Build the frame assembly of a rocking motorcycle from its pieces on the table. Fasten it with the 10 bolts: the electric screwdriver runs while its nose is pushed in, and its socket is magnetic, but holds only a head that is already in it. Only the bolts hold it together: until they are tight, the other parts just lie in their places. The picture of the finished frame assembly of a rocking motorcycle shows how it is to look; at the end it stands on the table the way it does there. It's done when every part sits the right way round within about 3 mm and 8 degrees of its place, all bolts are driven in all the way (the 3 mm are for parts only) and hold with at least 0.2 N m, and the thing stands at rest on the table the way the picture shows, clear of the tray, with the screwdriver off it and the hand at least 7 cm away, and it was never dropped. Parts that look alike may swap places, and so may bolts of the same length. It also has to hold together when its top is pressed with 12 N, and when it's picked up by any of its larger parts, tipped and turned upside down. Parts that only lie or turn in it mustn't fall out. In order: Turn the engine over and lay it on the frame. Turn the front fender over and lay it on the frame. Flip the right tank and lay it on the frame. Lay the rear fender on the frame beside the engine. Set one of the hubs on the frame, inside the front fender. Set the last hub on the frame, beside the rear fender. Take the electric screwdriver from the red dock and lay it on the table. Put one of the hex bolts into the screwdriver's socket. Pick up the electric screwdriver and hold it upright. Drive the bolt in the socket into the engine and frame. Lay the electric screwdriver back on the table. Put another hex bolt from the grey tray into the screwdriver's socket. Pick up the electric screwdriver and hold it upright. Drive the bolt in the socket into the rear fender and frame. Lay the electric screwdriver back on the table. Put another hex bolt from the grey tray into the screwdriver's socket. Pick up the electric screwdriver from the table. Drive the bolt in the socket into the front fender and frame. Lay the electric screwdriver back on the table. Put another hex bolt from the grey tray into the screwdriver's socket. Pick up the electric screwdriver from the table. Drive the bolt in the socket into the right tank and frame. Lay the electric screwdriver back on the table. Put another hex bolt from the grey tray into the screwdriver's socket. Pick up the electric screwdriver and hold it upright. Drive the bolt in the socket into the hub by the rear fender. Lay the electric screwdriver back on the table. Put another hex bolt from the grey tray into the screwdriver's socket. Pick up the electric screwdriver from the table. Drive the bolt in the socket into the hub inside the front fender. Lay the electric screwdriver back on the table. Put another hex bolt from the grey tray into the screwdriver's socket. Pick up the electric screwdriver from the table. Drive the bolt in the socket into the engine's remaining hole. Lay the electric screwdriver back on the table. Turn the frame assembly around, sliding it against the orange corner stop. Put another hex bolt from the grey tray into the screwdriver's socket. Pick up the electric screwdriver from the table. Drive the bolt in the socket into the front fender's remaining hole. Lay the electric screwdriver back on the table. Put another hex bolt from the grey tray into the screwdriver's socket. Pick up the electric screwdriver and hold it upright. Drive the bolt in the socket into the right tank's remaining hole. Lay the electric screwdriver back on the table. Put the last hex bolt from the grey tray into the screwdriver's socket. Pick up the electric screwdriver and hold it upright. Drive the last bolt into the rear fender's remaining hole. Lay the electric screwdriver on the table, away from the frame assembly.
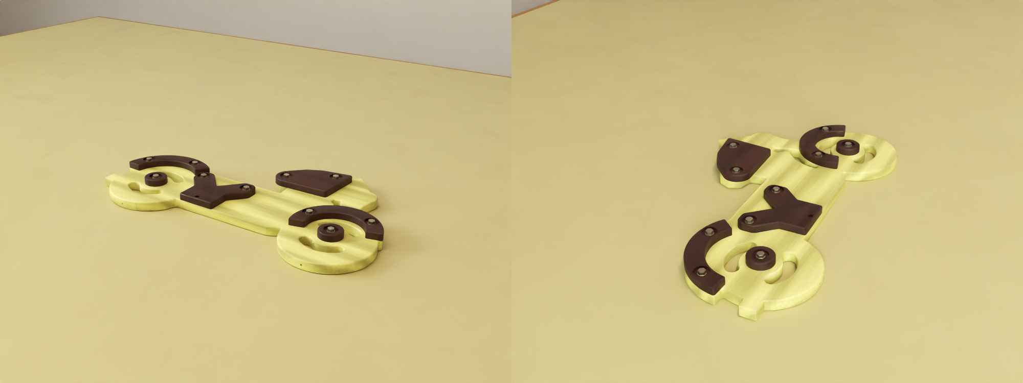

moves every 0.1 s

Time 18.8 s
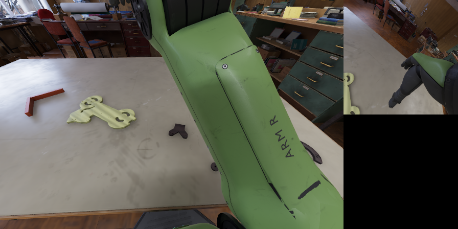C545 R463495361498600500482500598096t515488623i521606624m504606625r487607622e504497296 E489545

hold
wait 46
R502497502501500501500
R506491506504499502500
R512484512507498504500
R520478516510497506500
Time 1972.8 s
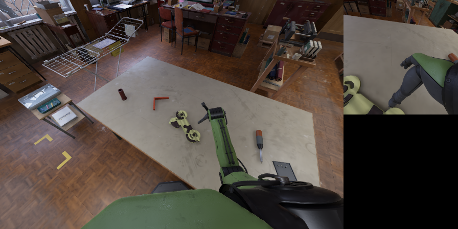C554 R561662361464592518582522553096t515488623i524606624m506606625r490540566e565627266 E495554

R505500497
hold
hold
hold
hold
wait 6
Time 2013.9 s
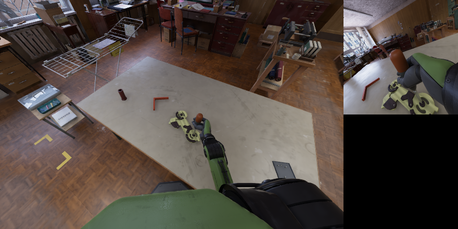C554 R535641341438549561567493574002t516547622i524564624m507562624r490545558e560630222 E495554

hold
R500499500
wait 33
R500499499
hold
Rm499491495
R500500499
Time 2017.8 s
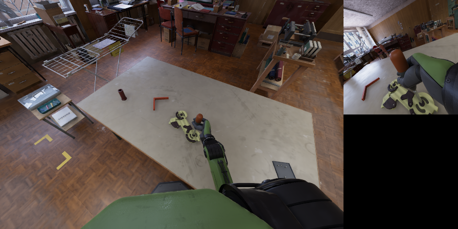C554 R535642341438549561567493574002t516547622i524564624m507562624r490545558e560630221 E495554

R500501499
R500502500m499491496
R500501500
Rr499499499
hold
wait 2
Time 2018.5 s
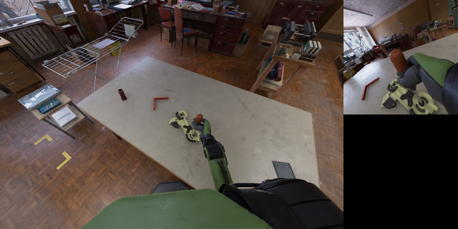C554 R536642341438549561567493574002t516547622i524564624m506562624r489544558e560629222 E495554

hold
hold
R500501500
hold
hold
Rt499520490
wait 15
R500500500i499494498
R500498500
R500496499t498519490
Ri499496499
hold
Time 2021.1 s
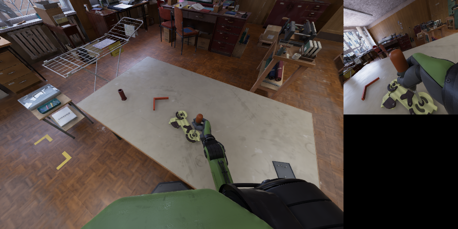C554 R536642340438549561567493574001t516547621i523563623m506562624r489544558e561629221 E495554

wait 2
R500500501i500495499
R500501501
R500501500
hold
R500500499
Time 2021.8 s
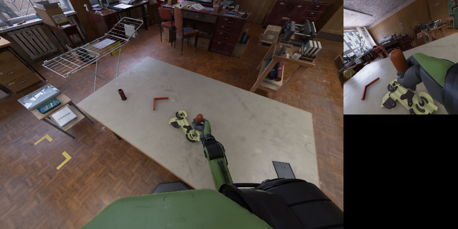C554 R536642341438549561567493574001t516547621i524563623m506562624r489544558e561629221 E495554

hold
R500500500
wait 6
Rt497519491
hold
hold
Rt498520490i499496500
hold
hold
Ri500494498
hold
hold
Ri499496499
hold
hold
Rt497519490
hold
hold
Rt497519491
hold
hold
R500499500t497520490
R500497500
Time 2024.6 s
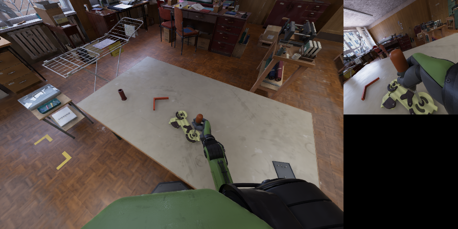C554 R536642341438549561567493574002t516546622i523563623m506562624r489544558e561629221 E495554

R500496500
R500496501
hold
hold
R500500500500500500500t497519490
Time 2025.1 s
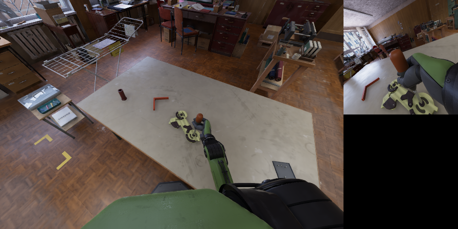C554 R536641341438549561567493574002t515546622i523563623m506562624r489544558e561629222 E495554

R500501500
R500502500
Ri500496500
R499500499
hold
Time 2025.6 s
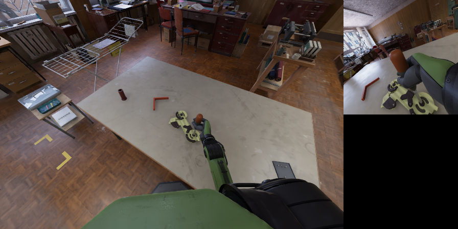C554 R535642341438549561567493574002t515546622i524564624m506562624r489544558e561629222 E495554

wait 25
Ri499494499
R500499500
R500497500i499494498
hold
hold
R500497500t498519491i499496499
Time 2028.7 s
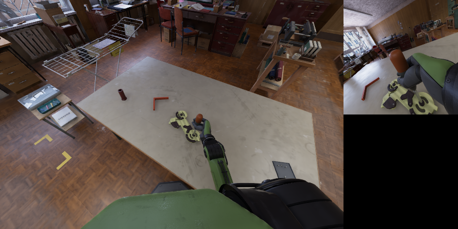C554 R535642341438549561567493574001t515546622i523563623m506562624r489544558e560629221 E495554

R501497501
R501499501
R501501501t498520490
R500502500
R500501500
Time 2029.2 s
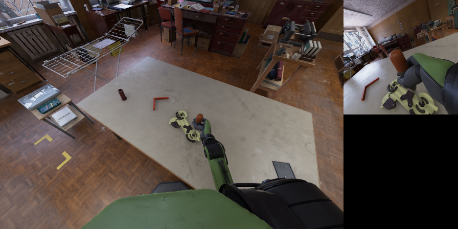C554 R536642341438549561567493573002t515546622i523563623m506562624r489544558e561629222 E495554

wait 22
Ri500496500
hold
Ri500496499
Ri499495498
hold
hold
Ri500497500
R500498500
R500497500
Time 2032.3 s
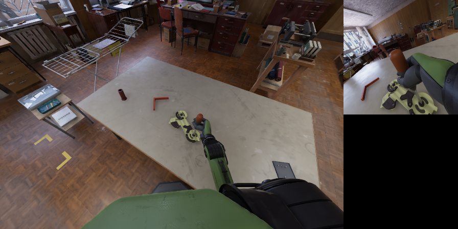C554 R536642341438549561567493573002t515546622i524564624m506562624r489544558e561629222 E495554

Ri499495499
R499497500
hold
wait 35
R500499499
hold
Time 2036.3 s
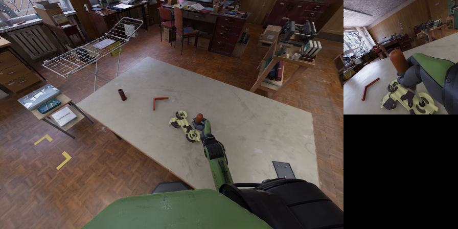C554 R536641341438549561567493573002t515546622i523564624m506562624r489544558e561629222 E495554

R500499499
R500500499
R500501499
R500502500
hold
R500501500
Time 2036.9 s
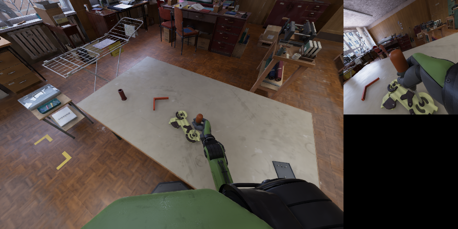C554 R536642341438549561567493574002t515546622i523564624m506562624r489544558e561629222 E495554

hold
hold
Rr500499499
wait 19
R500500500
R500498500
R499497500
hold
hold
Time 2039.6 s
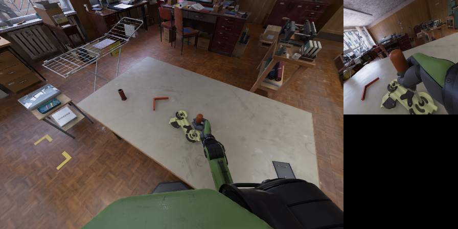C554 R536642341438549561567493574002t515546622i523564624m506562624r490544558e561629221 E495554

hold
R499498501
R499500501
R500501501
R500501500
hold
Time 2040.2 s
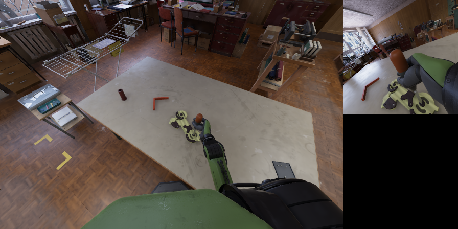C554 R535642341438549561567493573002t515546622i523564624m506562624r490544558e560630222 E495554

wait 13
Ri500494498
hold
Ri499495499
Rt498519491i499497500
hold
Rt498520490i500495499
hold
Rt498519490
Rt498519491
hold
hold
Rt498520490
hold
R500498500
R500497500t498519490
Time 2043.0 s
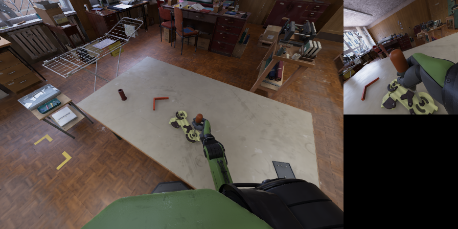C554 R535642341438550561568493573002t515546622i524563624m506562624r490544558e560630222 E495554

hold
R500497500
Rt498519491
R501498500
R501499500
